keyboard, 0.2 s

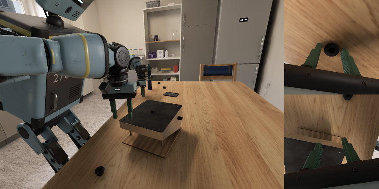R -87 243 467, 0 100 0, -100 0 8, 46. L -20 399 1120, 0 100 -1, 17 -1 -99, 45. Base. Camera 419, -2 34 94, 100 7 0

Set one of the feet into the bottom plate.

R> a29 f18 s29 q6 L> x16
